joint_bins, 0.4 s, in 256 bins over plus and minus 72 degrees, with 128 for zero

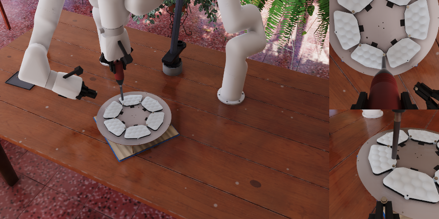R joints 8 23 -12 119 50 88 29, 433 -175 119, -44 75 -49, 86 50 0, 2. L joints 122 34 -91 102 35 81 85, 384 -53 272, 0 0 -100, 87 -50 0, 36. Camera 1195 552 1015, -64 -32 -70, -44 90 0

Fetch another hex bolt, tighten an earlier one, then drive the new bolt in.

128 128 128 128 128 128 128 0 152 126 106 142 125 127 125 0
